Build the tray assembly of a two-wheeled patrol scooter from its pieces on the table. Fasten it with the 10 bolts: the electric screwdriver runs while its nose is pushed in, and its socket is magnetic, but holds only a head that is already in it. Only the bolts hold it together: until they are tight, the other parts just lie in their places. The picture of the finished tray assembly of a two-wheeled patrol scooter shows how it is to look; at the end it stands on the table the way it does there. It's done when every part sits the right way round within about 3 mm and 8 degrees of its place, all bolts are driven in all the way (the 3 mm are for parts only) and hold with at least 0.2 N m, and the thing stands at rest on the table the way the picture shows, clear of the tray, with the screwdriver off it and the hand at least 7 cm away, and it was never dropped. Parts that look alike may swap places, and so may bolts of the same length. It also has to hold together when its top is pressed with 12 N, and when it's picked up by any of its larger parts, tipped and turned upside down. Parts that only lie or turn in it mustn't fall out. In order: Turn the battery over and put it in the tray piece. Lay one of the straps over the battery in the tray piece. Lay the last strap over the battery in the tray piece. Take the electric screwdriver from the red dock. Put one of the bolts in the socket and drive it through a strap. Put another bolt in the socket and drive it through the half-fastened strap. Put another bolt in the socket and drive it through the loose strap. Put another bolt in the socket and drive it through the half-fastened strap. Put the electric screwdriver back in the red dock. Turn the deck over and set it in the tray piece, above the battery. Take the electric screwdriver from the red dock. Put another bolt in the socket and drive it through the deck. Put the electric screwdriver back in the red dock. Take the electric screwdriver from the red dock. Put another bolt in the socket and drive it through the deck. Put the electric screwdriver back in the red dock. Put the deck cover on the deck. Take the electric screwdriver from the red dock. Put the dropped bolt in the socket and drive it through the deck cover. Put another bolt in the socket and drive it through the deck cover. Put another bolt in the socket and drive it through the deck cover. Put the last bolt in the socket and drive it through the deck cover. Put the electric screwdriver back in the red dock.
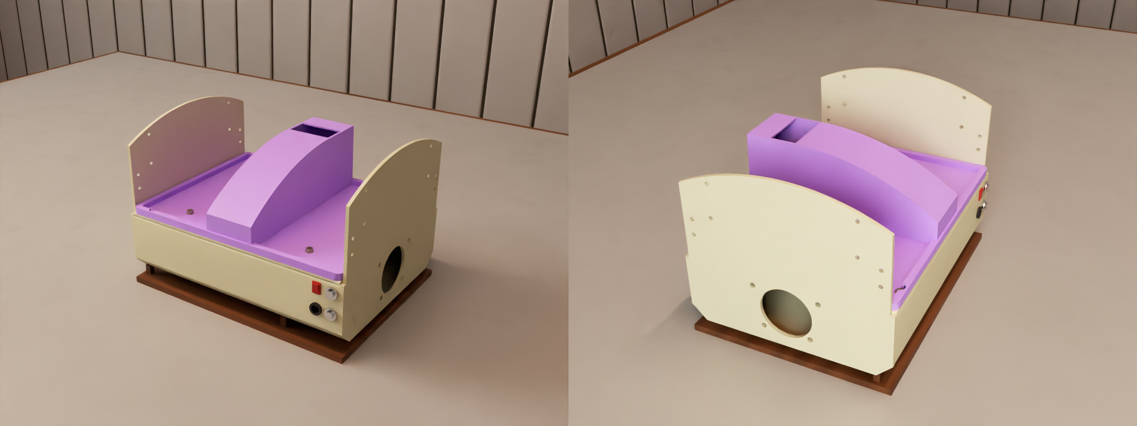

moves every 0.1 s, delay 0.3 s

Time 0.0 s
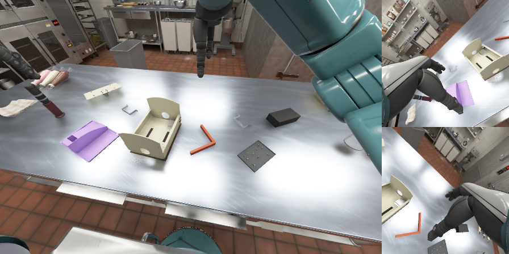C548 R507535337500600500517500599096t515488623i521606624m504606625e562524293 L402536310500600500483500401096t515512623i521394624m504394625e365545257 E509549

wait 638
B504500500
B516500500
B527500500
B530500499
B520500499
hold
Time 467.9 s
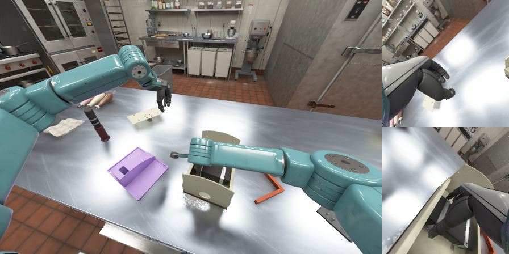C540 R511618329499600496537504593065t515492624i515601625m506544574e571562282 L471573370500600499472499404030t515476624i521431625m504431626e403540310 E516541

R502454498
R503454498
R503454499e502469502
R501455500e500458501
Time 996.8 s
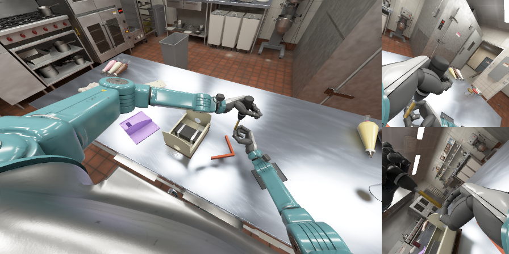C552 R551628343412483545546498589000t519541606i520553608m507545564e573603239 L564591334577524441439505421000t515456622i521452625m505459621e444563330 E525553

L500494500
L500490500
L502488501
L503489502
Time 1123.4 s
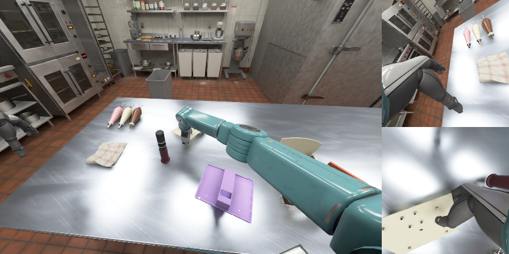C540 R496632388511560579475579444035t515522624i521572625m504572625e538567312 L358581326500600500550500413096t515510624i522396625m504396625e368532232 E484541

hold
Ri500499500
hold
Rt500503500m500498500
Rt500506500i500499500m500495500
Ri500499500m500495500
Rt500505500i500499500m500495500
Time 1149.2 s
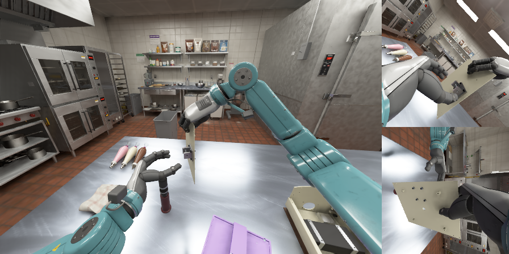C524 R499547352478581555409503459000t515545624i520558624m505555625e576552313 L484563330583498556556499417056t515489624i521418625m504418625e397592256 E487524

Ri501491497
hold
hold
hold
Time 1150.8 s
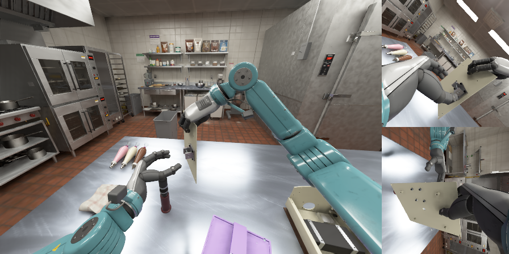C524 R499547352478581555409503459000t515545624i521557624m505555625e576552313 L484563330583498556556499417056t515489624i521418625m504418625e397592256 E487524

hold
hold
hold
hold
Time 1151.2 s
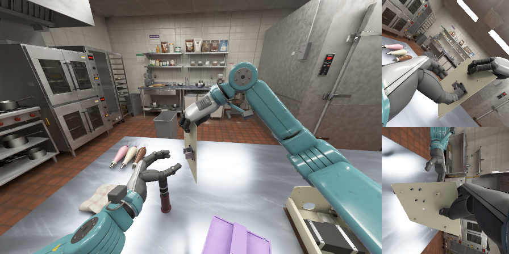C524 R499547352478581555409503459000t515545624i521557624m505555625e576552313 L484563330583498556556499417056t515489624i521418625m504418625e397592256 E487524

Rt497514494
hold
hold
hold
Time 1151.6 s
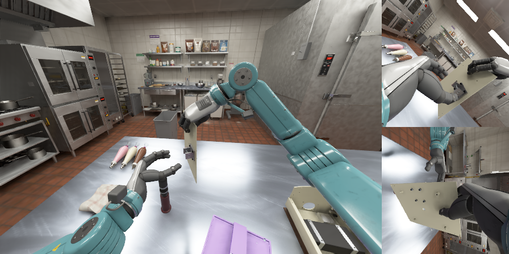C524 R499547352478581555409503459000t515545624i521557624m505555625e576552313 L484563330583498556556499417056t515489624i521418625m504418625e397592256 E487524

hold
hold
hold
hold
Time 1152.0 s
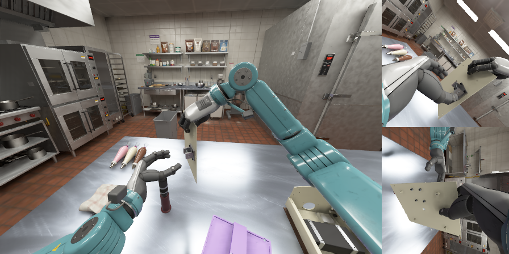C524 R499547352478581555409503459000t515544624i521557624m505555625e576552313 L484563330583498556556499417056t515489624i521418625m504418625e397592256 E487524

hold
hold
hold
hold
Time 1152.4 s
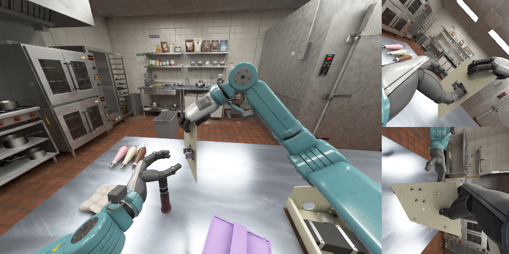C524 R499547352478581555409503459000t515544624i521557624m505555625e576552313 L484563330583498556556499417056t515489624i521418625m504418625e397592256 E487524

hold
hold
hold
hold
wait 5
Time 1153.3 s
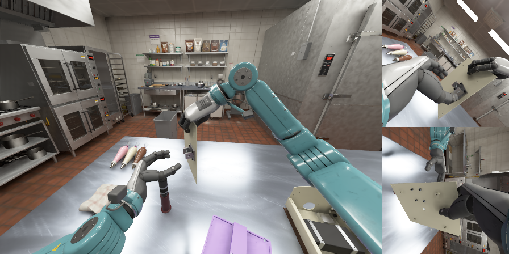C524 R499547352478581555409503459000t515544624i521557624m505555625e576552313 L484563330583498556556499417056t515489624i521418625m504418625e397592256 E487524

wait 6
Rt498514494
hold
Ri499491496
hold
hold
hold
Ri500492497
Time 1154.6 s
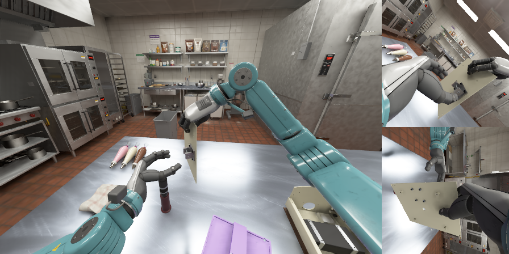C524 R499547352478581555409503459000t515544624i521557624m505555625e576552313 L484563330583498556556499417056t515489624i521418625m504418625e397592256 E487524

hold
hold
hold
Rt497514494
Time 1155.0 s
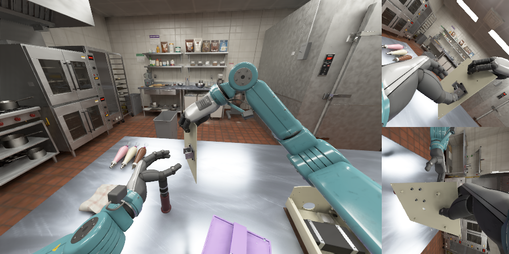C524 R499547352478581555409503459000t515544624i521557624m505555625e576552313 L484563330583498556556499417056t515489624i521418625m504418625e397592256 E487524

hold
hold
hold
hold
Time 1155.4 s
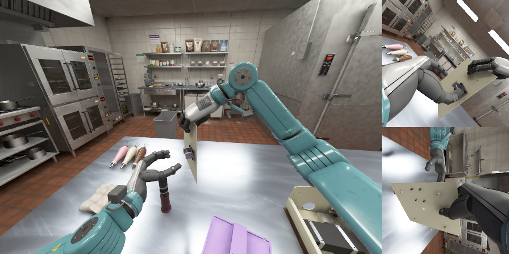C524 R499547352478581555409503459000t515544624i521557624m505555625e576552313 L484563330583498556556499417056t515489624i521418625m504418625e397592256 E487524

hold
hold
hold
hold
hold
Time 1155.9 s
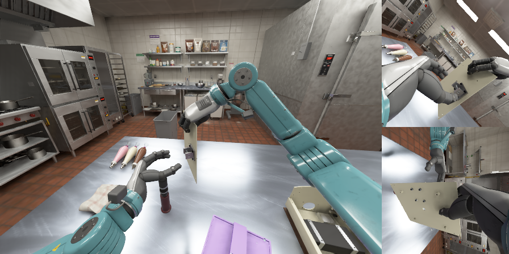C524 R499547352478581555409503459000t515544624i521557624m505555625e576552313 L484563330583498556556499417056t515489624i521418625m504418625e397592256 E487524

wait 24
Rm500492496
hold
hold
hold
hold
hold
hold
hold
hold
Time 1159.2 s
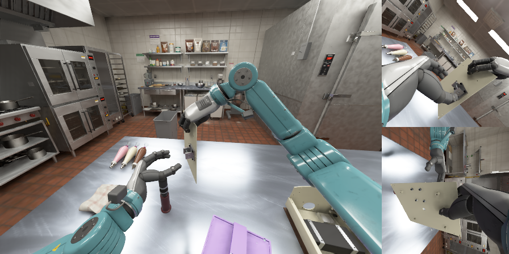C524 R499547352478581555409503459000t515544624i521557624m504555625e576552313 L484563330583498556556499417056t515489624i521418625m504418625e397592256 E487524

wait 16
L501500501500501500500
L502501506499505501500e499499500
L504501511499508501500
L505501513499509501500
L506499513499508501500e500493505
L509499511500505500500
L513499509500502500500
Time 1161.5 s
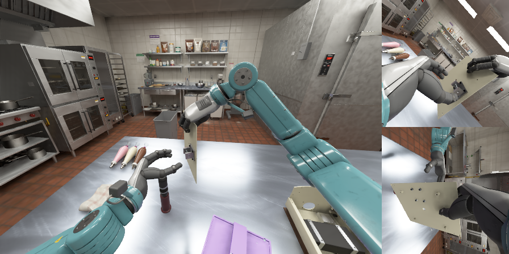C524 R499546352478581555409503459000t515544624i521557624m504555625e576552313 L485564332586499551551499414056t515489624i521418625m504418625e397591257 E487524

L515500509
L516500508e513500512
L516501506500500500500
L513500504
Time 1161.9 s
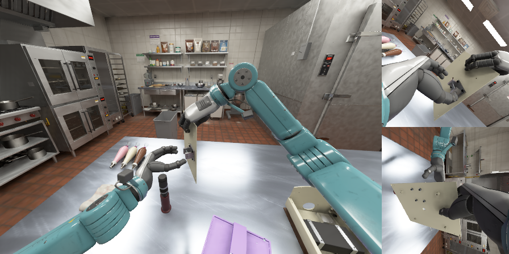C524 R499547352478581555409503459000t515544624i521557624m504555625e576552313 L489564337590500544544499410056t515489624i521418625m504418625e399590260 E487524

hold
hold
L500500500
hold
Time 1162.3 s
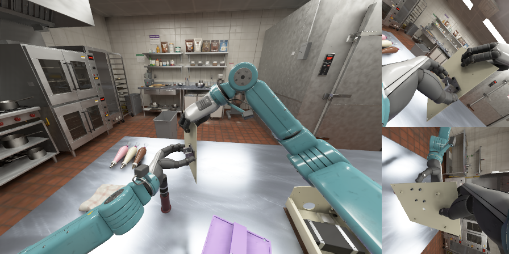C524 R499547352478581555409503459000t515544624i521557624m504555625e576552313 L496564340590500544544499410056t515489624i521418625m504418625e405590264 E487524

Ri499491496
hold
L500499499t500497500i500503500m500503500
Lt500495500i500505500m500505500
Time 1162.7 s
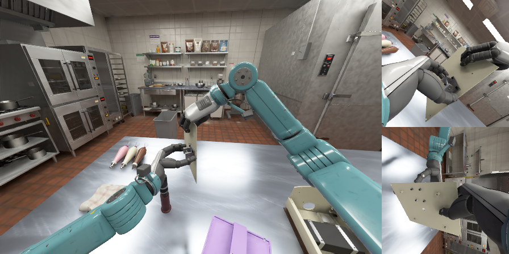C524 R499547352478581555409503459000t515544624i521557624m504555625e576552313 L496564340590500544544499410056t515489624i521418625m504418625e405590264 E487524

Lt500495500i500505500m500505500
Lt500496500i500505500m500505500
Lt500496500i500505500m500505500
Lt500496500i500505500m500505500
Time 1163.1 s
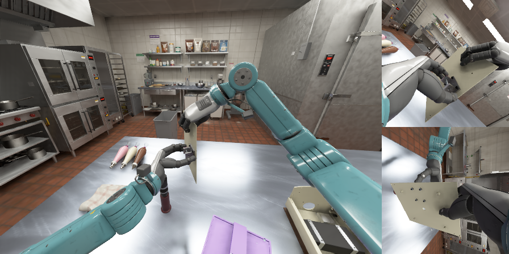C524 R499547352478581555409503459000t515544624i520557624m504555625e576552313 L496564340590500544544499410051t515487624i521420625m504420625e405590264 E487524

Lt500496500i500505500m500505500
Lt500496500i500505500m500505500
Ri500492497 Lt500496500i500505500m500505500
Rt497514494 Lt499500500i500501500m500505500
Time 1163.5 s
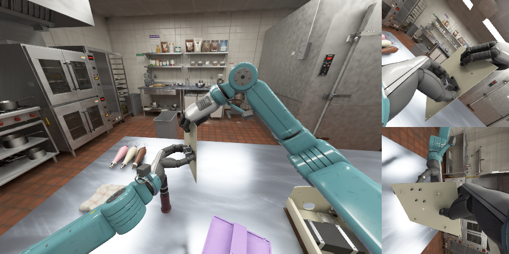C524 R499547352478581555409503459000t515544624i520557624m504555625e576552313 L496564340590500544544499410040t515482625i521426625m504426625e405590264 E487524

R500498500 Lt501485497i500509498m500505498
Lt502469490i499519494m500509496
Lt504457482i499527489m500513494
Lt504459483i499526490
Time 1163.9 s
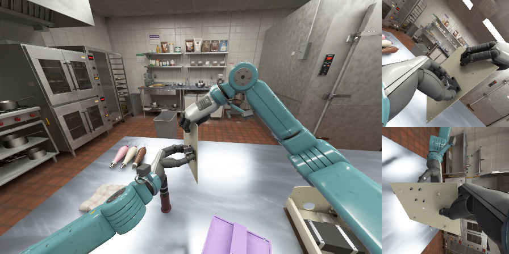C524 R499547352478581555409503459000t515544624i521557624m504555625e576552313 L496564340590500544544499410034t515480625i521430626m504431626e405590264 E487524

Lt505459483i499528489m501515494
hold
hold
hold
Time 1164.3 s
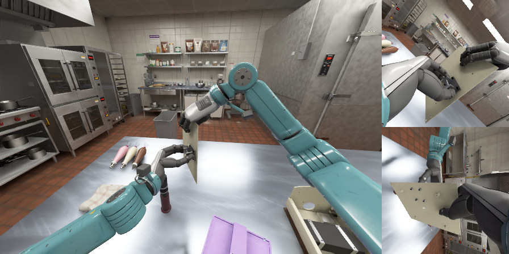C524 R499547352478581555409503459000t515544624i521557624m504555625e576552313 L496564340590500544544499410030t515477624i521431625m504431625e405590264 E487524

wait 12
Rt496514494
hold
hold
Lt505459482
Rt497514494
hold
hold
hold
hold
Rm500491495
hold
hold
hold
hold
hold
hold
hold
Lt506459482
hold
hold
R501498499499500502500 L499499499500501501500
R502498499499502504500 L498499500499502504500
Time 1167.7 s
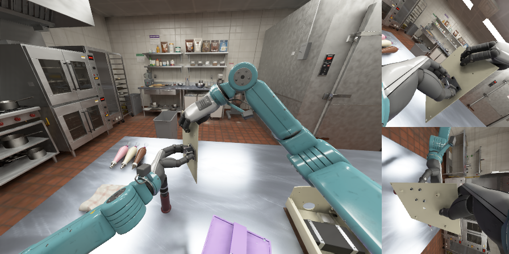C524 R499547352478581555409503459000t515544624i521557624m503555625e576552313 L496564340590500544544498410030t516477624i522431625m505431625e405590264 E487524

R504499499498504507500 L497497500498503507500
R505500499497505510500 L496496500497505510500
R506500499496506513500e518515493 L494495500496506513500
R506500499496506514500 L493494501496507514500
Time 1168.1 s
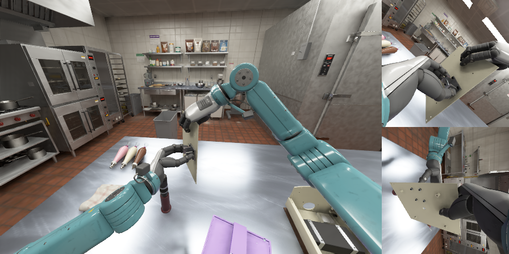C524 R500547352477581554408500460000t515544624i521557624m503555625e577553312 L496564340591502542542499409030t516477624i522431625m505431625e404588265 E487524

R506501499497507515500 L493493501497507515500e482453507
R507501499498507516500 L493493501497507515500
R507502499498507516500 L493492501497507516500
R507503499497507515500 L494492502498507516500i497528489
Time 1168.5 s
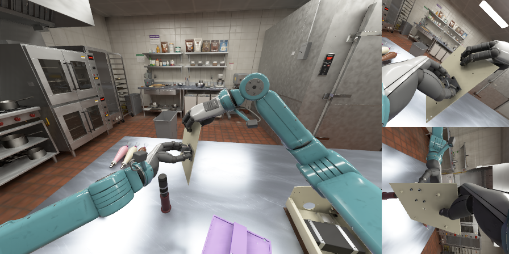C524 R501547352467578552407482469000t514544624i521556624m503555625e584559309 L494563340592520534534501406030t516477624i523431625m505431625e397574268 E487524

R507503498498507515500 L494492502498507516500
R506503498499508516500 L494492503498507516500
R506503497499508516500 L493493504499506516500
R506504497500507515500 L494492504500506516500t505459483
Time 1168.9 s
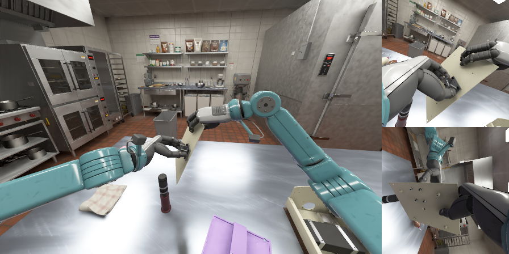C524 R503548352455571554411460480000t514544624i521556624m503555625e591569304 L491561340588542523523504403030t516477624i521431625m504431625e392555270 E487524

R505504497500507515500 L494492504500506516500e507469501
R505503497500507516500 L495492504501506516500m501514495
R505504497501507516500 L495493503501506516500t504459483
R504505497502508515500 L496493503501506516500
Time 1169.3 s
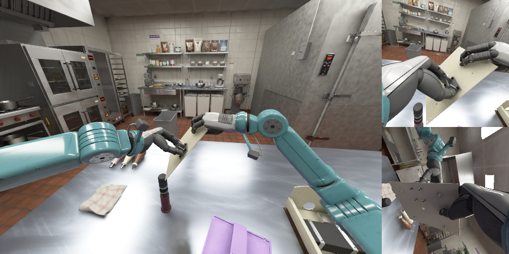C524 R505550352446561558421440490000t514544624i521557624m503555625e596579296 L489559341578562512511507401030t516477624i516431625m504432625e393540271 E487524

R503505497502508515500 L497493504502506516500t503459482
R503505496502508515500 L497492504503506516500
R502506496503507516500 L498492504503506516500e514483503
R502506496503507516500 L498492505503506516500
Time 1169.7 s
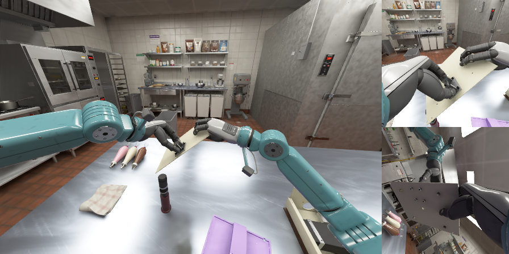C524 R506552351440547565436423497000t514544624i521557624m503555625e598589288 L487557342563578505498509400030t517477624i516431625m504432625e397531272 E487524

R501507496503508515500 L499492505504507516500t502459483i504529489m501515494
R500506496504508515500 L500491504505507515500
R500507495504508515500 L500492502506506515500
R500508496504508515500t498515494 L501492502506506515500
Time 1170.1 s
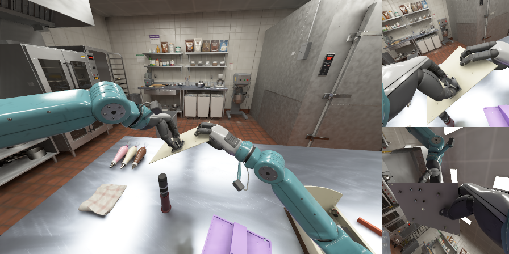C524 R507553349438532572453412499000t514544624i521557624m503555625e591604278 L487554343546589503487510401030t516477624i516431625m504432626e404524274 E487524

R499507497505507514500 L502492502506506514500i500528489
R499507497505507512500 L501493502506506513500
R499506497504506510500 L501494501505505511500
R498505499503504507500e492502489 L501495500504504508500e507491499
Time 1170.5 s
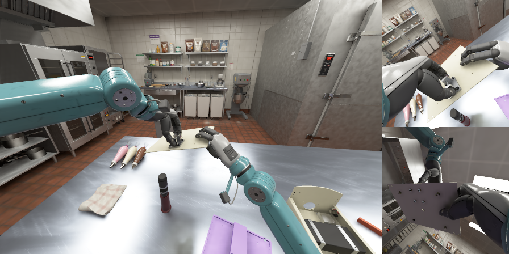C524 R507555348443512581477403498000t514544624i521557624m503555625e578616266 L486552344523597505472511405030t515477624i520431625m505431626e410519275 E487524

R499503500502502504500 L501496500503503505500
hold
R499502501 Lm499516493
R499501501t499515493 L499497500
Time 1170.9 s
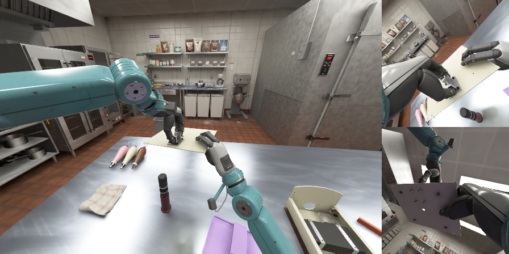C524 R507557347449498586491401493000t514544624i521557624m503554624e571619259 L486551345508599509463512408030t516477624i524431625m505431626e414516276 E487524

hold
hold
Rt499515494 Lt503460483
Rt499508497i500496498m501496498 L500496500
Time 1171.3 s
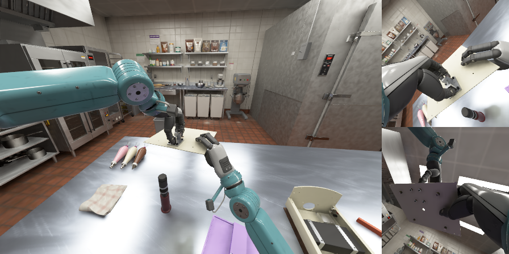C524 R507558347449496586493401492000t514544624i521557624m503554624e571620259 L486551345506599510462512408030t516477624i524431625m504431626e415515276 E487524

Rt500500501i500500501m500500501
Rt500499500i500501500m500501500
Rt500499500i500501500m500502500 L500497499
R499501500t499498499i500502499m500502499
Rt499498500i500503500m500503500
